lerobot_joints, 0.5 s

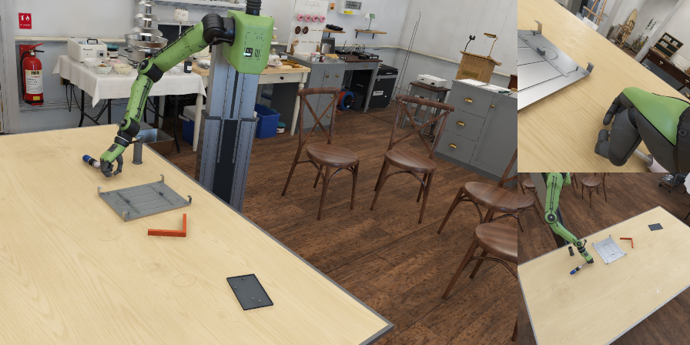R joints -31 45 69 -20 86, 226 -569 770, 6 3 -100, 59 -81 1, 3, tips 18 34 106, 18 60 108, 6 44 73, -10 40 65. Torso joints 850. Base. Camera 2055 -625 1657, -85 33 -40, 29 94 15
{"j1.pos": -31.5, "j2.pos": 44.8, "j3.pos": 69.2, "j4.pos": -20.0, "j5.pos": 85.6, "grip.pos": 3, "thumb_x.pos": 17.7, "thumb_y.pos": 33.8, "thumb_z.pos": 105.9, "index_x.pos": 18.4, "index_y.pos": 60.1, "index_z.pos": 107.6, "middle_x.pos": 6.2, "middle_y.pos": 43.5, "middle_z.pos": 73.4, "ring_x.pos": -9.9, "ring_y.pos": 40.1, "ring_z.pos": 65.3, "t1.pos": 850.3, "forward.pos": 0.0, "left.pos": 0.0, "turn_left.pos": 0.0}

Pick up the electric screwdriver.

{"j1.pos": -35.8, "j2.pos": 48.5, "j3.pos": 74.3, "j4.pos": -22.1, "j5.pos": 90.4, "grip.pos": 3, "thumb_x.pos": 17.7, "thumb_y.pos": 33.8, "thumb_z.pos": 105.9, "index_x.pos": 18.4, "index_y.pos": 60.0, "index_z.pos": 107.6, "middle_x.pos": 5.7, "middle_y.pos": 43.6, "middle_z.pos": 74.1, "ring_x.pos": -10.0, "ring_y.pos": 40.2, "ring_z.pos": 65.6, "t1.pos": 850.4, "forward.pos": 0.0, "left.pos": 0.0, "turn_left.pos": 0.0}
